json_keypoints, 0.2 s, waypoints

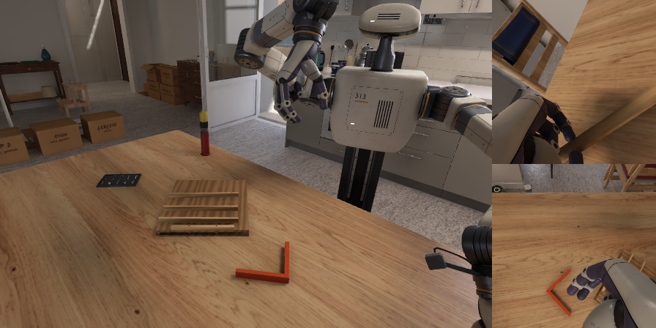R 606 -117 410, 2 49 -87, 58 -72 -39, 49, tips 15 17 124, 24 80 125, 6 83 125, -10 40 66, -21 39 60. L 772 262 36, 2 -1 -100, -93 -36 -2, 4, tips 18 -34 106, 19 -61 107, 6 -45 62, -10 -43 56, -22 -42 51. Base. Camera 1199 12 564, -82 -38 -43, -42 91 1
{"right": {"points": [603.7, -175.7, 514.9, 585.9, -91.8, 424.0, 626.0, -141.5, 396.8], "thumb": [15.0, 16.6, 124.4], "index": [23.5, 79.5, 125.5], "middle": [6.0, 82.6, 125.2], "ring": [-10.1, 40.4, 65.9], "little": [-21.4, 39.0, 59.9]}, "left": {"points": [769.2, 263.5, 155.6, 760.9, 257.4, 35.4, 783.3, 266.0, 35.8], "thumb": [18.2, -34.1, 105.8], "index": [18.8, -60.9, 106.7], "middle": [6.2, -45.2, 62.4], "ring": [-9.9, -42.8, 56.0], "little": [-21.5, -41.7, 51.2]}, "base": [0.0, 0.0, 0.000]}

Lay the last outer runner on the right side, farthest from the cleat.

{"right": {"points": [584.6, -177.7, 518.1, 571.9, -104.4, 420.5, 611.0, -134.6, 406.2], "thumb": [15.0, 25.0, 124.4], "index": [23.5, 67.9, 125.5], "middle": [6.0, 70.5, 125.2], "little": [-21.4, 39.0, 60.0]}, "left": {"points": [744.8, 241.7, 190.4, 743.3, 229.3, 70.7, 762.9, 232.9, 71.7], "thumb": [19.2, -44.1, 100.8], "index": [19.9, -51.6, 102.5], "middle": [6.3, -45.2, 62.3], "ring": [-10.0, -43.0, 55.6], "little": [-21.3, -41.7, 51.2]}}
